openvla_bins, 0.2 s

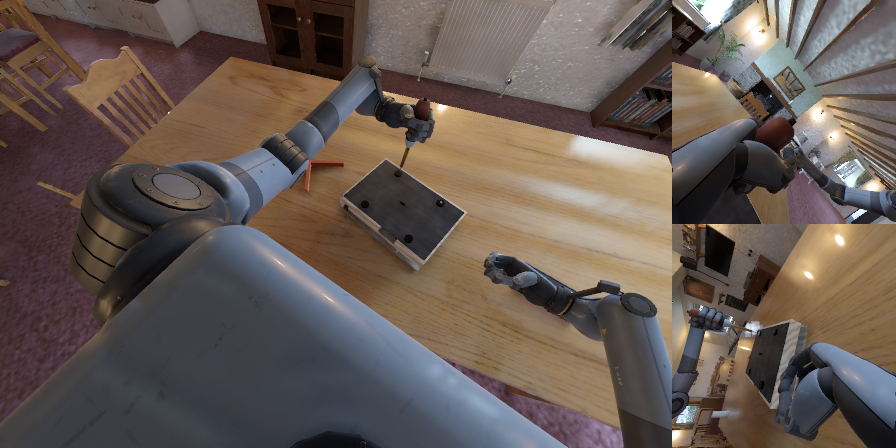R 364 107 554, -99 -11 2, 8 -54 84, 0, tips 18 39 107, 24 50 108, 6 44 72, -13 41 65. L 207 -203 536, 9 87 -48, -100 9 -2, 0, tips 38 -57 105, 24 -36 71, 6 -35 70, -12 -32 65. Base. Head 35 62. Camera 650, 0 -47 -88

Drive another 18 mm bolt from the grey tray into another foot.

128 128 128 128 128 128 0 128 128 128 128 128 128 128 128 128 128 128 128 128 129 130 128 128 128 0 128 128 128 128 128 128 128 128 128 128 128 128 128 128 128 128 128
